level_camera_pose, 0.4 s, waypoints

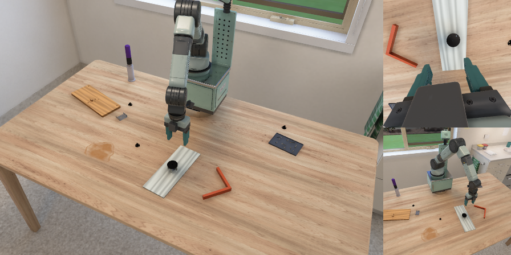R -47 959 1018, 0 100 0, -90 0 44, 66. Camera 1160, 1 66 75, 100 -1 0
R488740504500600500410500544066

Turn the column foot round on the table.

R482768505500600500410500544066
